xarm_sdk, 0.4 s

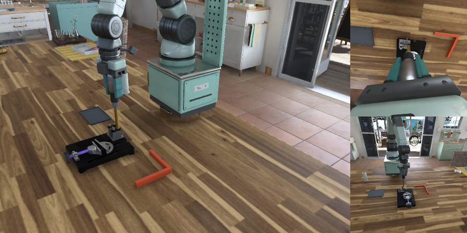R 346 70 217, -1 0 -100, -28 96 0, 35. Camera 705 935 613, -51 -71 -47, -81 58 1
arm.set_servo_cartesian([345.5, 69.9, 216.7, 180.0, -0.3, -163.9])
arm.set_gripper_position(313)

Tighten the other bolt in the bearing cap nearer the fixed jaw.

arm.set_servo_cartesian([345.0, 70.2, 212.8, 179.9, 0.0, -163.9])
arm.set_gripper_position(0)
